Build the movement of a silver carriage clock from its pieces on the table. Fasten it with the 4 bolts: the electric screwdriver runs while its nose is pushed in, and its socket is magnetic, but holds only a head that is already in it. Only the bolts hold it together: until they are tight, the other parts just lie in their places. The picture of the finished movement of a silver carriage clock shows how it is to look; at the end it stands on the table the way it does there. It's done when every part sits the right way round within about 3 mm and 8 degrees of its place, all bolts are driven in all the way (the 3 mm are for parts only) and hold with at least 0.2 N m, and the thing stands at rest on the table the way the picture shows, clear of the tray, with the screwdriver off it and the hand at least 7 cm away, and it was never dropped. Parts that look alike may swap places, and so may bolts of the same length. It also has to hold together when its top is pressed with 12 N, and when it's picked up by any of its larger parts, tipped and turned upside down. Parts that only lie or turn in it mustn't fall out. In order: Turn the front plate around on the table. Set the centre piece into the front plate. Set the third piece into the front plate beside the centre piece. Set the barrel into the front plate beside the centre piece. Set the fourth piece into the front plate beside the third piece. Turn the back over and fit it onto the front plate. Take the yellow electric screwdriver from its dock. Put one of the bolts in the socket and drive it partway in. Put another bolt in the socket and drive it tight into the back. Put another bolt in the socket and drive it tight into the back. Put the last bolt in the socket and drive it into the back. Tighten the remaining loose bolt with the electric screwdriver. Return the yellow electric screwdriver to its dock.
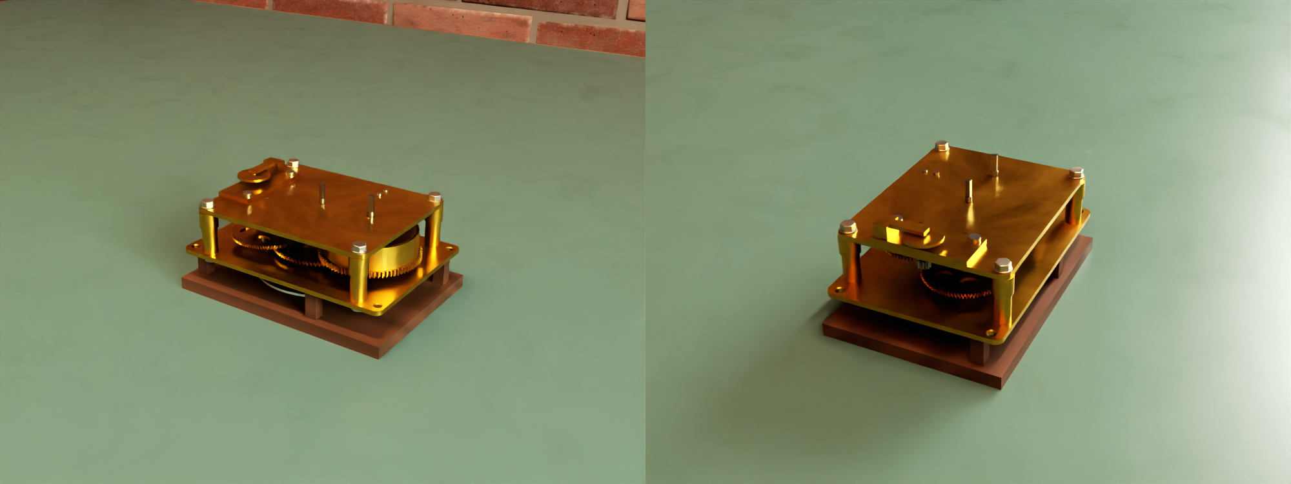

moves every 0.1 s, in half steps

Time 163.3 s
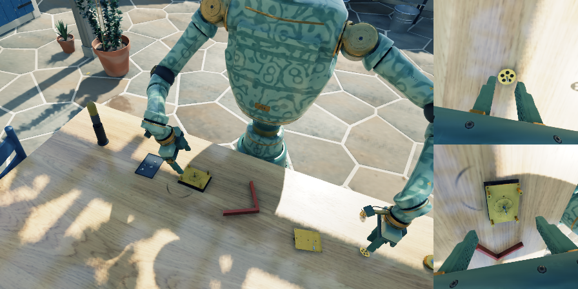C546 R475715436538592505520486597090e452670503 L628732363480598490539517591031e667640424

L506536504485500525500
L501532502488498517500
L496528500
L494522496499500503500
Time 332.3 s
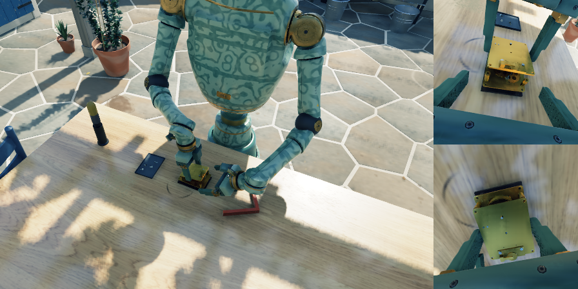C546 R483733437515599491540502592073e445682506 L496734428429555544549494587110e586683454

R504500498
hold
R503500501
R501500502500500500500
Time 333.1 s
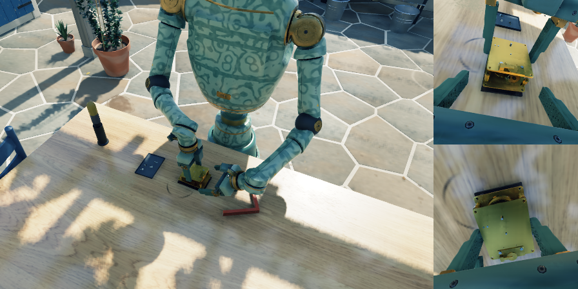C546 R483733437510599494540502592073e447681505 L496734428429555544549494587110e586683454

R500500500504500509500
R500502500505500511500
R500502500505500511500
R501500502504500509500
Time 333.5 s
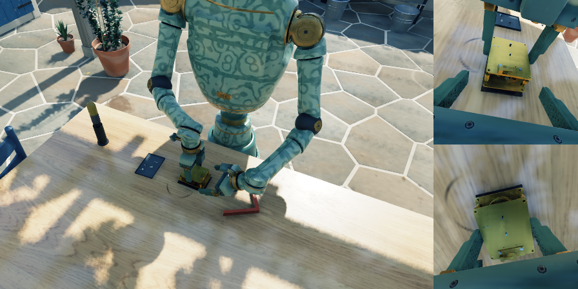C546 R483734437503600497540502592073e449680502 L496734428429555544549494587110e586683454

R501500502502500505500
R501500502502500504500
hold
R500500500
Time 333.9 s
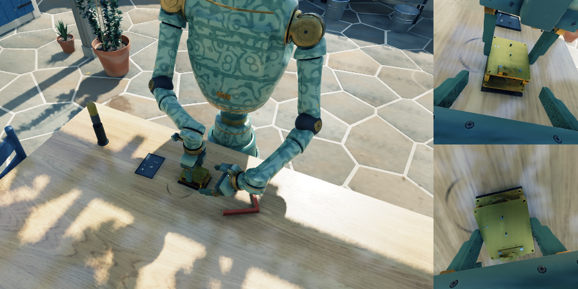C546 R483734437499600499540501592073e450680501 L496734428429555544549494587110e586683454

hold
hold
hold
hold
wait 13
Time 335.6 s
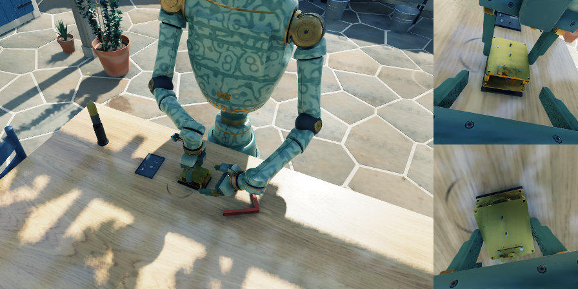C546 R483734437499600499540501592073e450680501 L496734428429555544549494587110e586683454

hold
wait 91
R501496502
R503494501
R500494500
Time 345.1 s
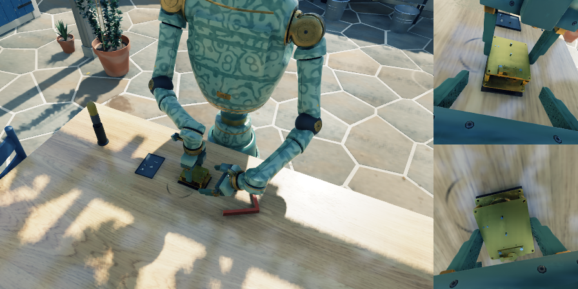C546 R483734437499600499540501592073e450680501 L496734428429555544549494587110e586683454

R502492499
R500492500
R500492500
R500492500
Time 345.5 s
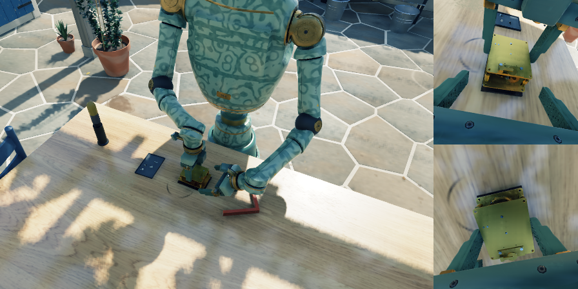C546 R483733437499600499540501592073e450680501 L496734428429555544549494587110e586683454

R500492500
R501492502
R501492502
R501492502
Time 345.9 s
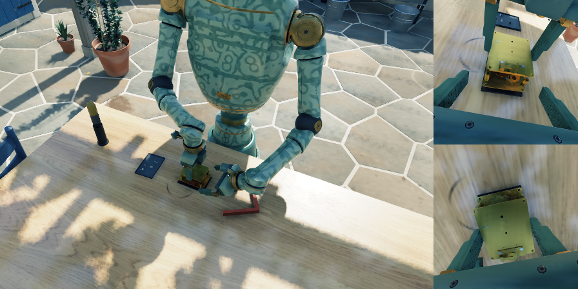C546 R483731437499600499540501592073e450680500 L496734428429555544549494587110e586683454

R500494500
hold
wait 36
R500496500 L500498500
R501488502 L502490499
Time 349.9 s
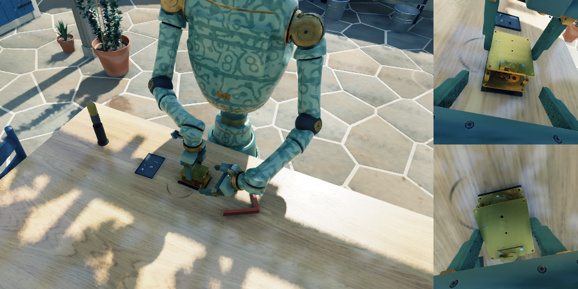C546 R483731437499600499540501592073e450680500 L496734428429555544549494587110e586683454

R497478503 L502480499
R484468509 L504466500
R467464515 L504454498
R440470527 L504446498498500496500
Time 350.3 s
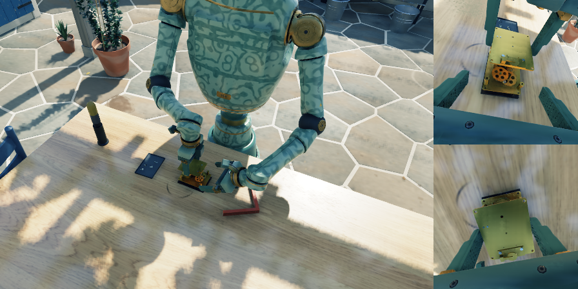C546 R481726438499600498540502592073e447679502 L497729428429555544549494587110e589682453

R419476539 L500448500498498490493
R410478543 L493460503496494477500
R409478541 L482474508493490466490
R406480540e439490550 L475488513487486453500
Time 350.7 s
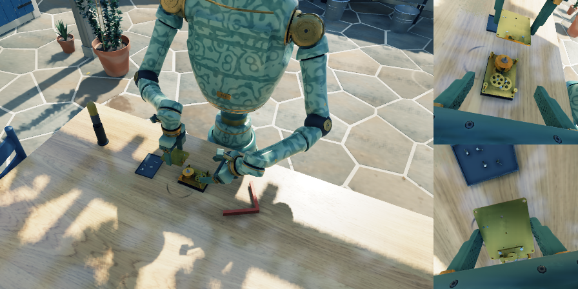C546 R465720446500600498540502592073e433679511 L496719428434564540545490589093e591678448

R405480541 L471498518486484445490
R408478544 L469502519482480442500
R412478542 L470502516480478441490e416480466
R419480539 L470500516476476443500
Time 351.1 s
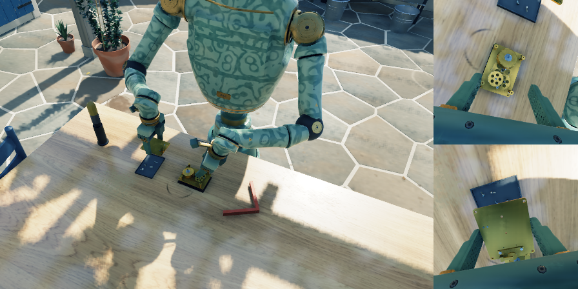C546 R443715456499600498540502592073e420675522 L490719432465591522526486596073e579674440

R433484533e465484540 L470500516474474444491
R455488521 L472500515472474449500
R473492512 L472502515476478456496
L471512513481484467500
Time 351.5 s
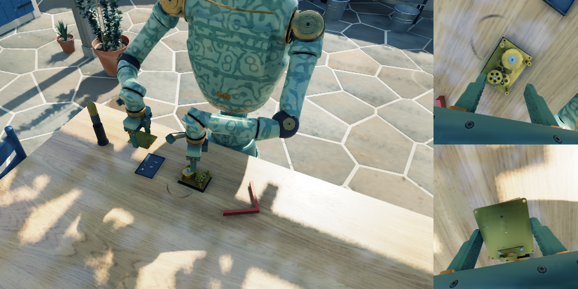C546 R432713460499600499540502592073e415672528 L484720435499600501505499600060e557668437

L473520512486490480500
L475526513493494490500
L481526511
R500498500 L487522510
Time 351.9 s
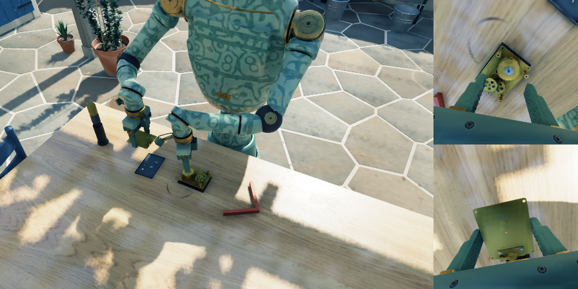C546 R432713461499600499540501592073e415672529 L478725438510599495500505600060e545667441

L492512506
hold
hold
L501500502
hold
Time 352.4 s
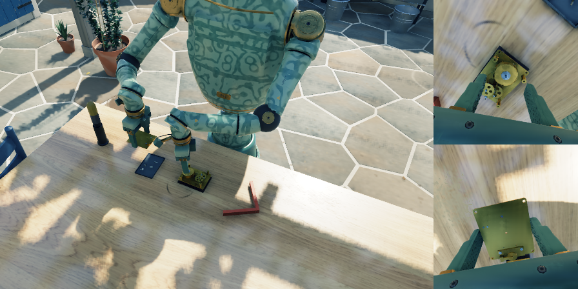C546 R432713461499600499540501592073e415672529 L477727438509599495500505600060e544667442

hold
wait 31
L500500500500500500491
hold
L500502500500500500475
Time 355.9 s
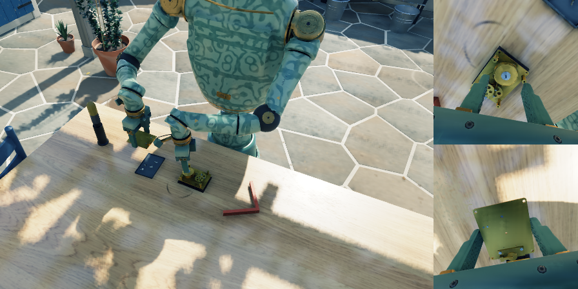C546 R432713461499600499540501592073e415672529 L477727438509599496500504600037e544667443

L503508501
L504512500500502500487
L504516498
L504518498
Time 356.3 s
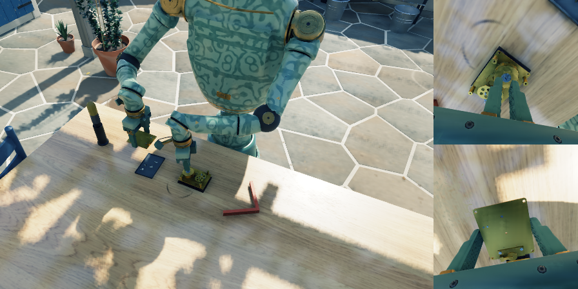C546 R432713461499600499540501592073e415672529 L478730438509599496501504600013e545668443

L503520501
L503520501
L502516499
L502510499
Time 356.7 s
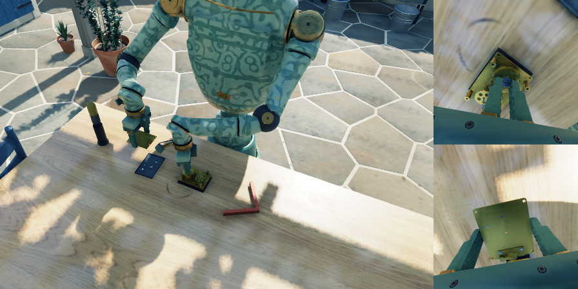C546 R432713461499600499540501592073e415672529 L478734438509599496501504600013e545669444

hold
hold
hold
L501500502500500500488
hold
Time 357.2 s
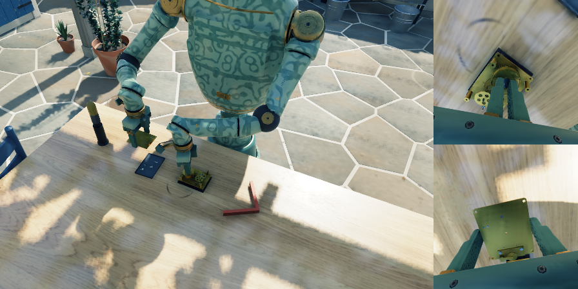C546 R432713461499600499540501592073e415672529 L478734438509599496501504600003e545669444

hold
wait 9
L500498500
L500496500
L500494500
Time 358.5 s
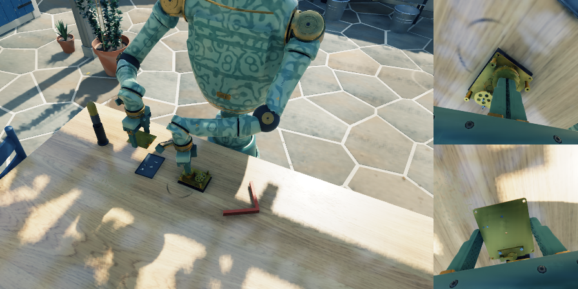C546 R432713461499600499540501592073e415672529 L478734438509599496501504600003e545669444

L500492500501502502500
L500494500502506504500
L501496502502510505500
L501498502502510505500
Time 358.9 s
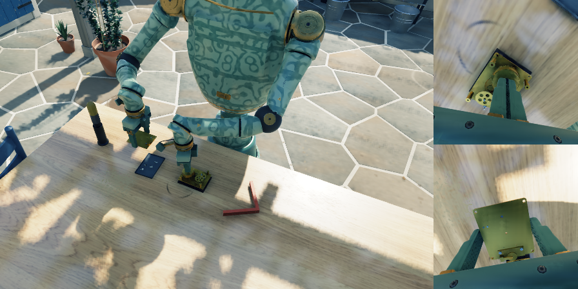C546 R432713461499600499540501592073e415672529 L478733438506600496506503600003e546669444

L500498500505510506500
L500498500505512506500
L500498500503512507500
L501498502502510505500
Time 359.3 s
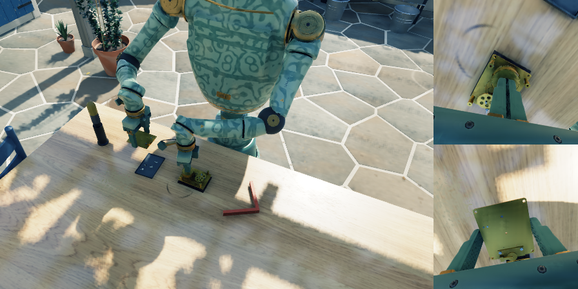C546 R432713461499600499540501592073e415672529 L478733438501600499514501599003e549670443

L501498502502506504500
L500498500501504502500
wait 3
L501500502
hold
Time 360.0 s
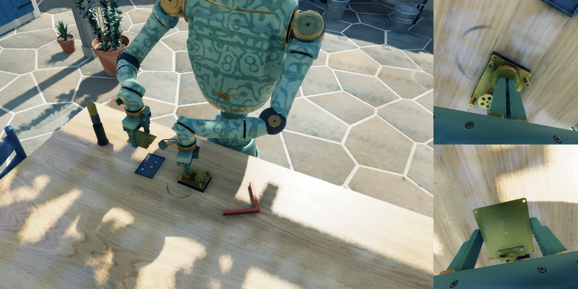C546 R432713461499600499540501592073e415672529 L478733438500600500516500599003e550670442

hold
hold
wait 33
L500500500501500502500
hold
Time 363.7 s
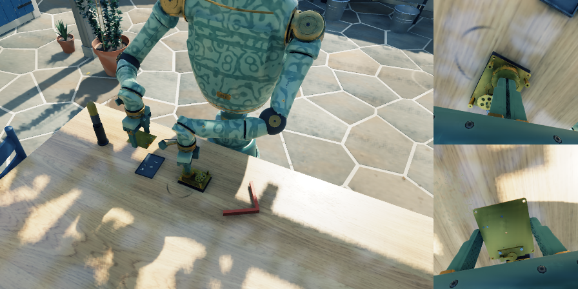C546 R432713461499600499540501592073e415672529 L478733438500600500516500599003e550670442

L503502501
L503502501
hold
L502502499
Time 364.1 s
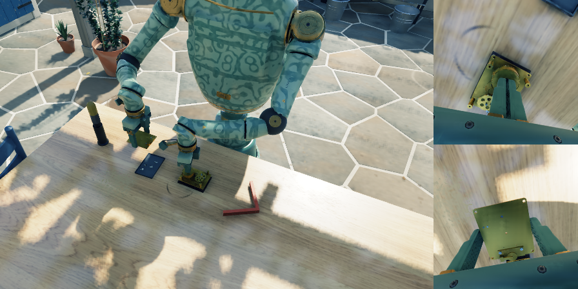C546 R432713461499600499540501592073e415672529 L478734438499600500516500599003e550670442

hold
hold
L502502499
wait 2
L504502498
hold
